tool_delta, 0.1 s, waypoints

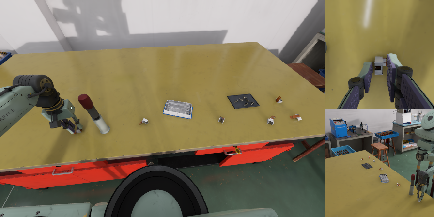R -402 510 310, -1 100 0, -95 -1 -31, 22. Base. Camera 554, 0 77 63, 100 0 0

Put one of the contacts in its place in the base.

R500500508
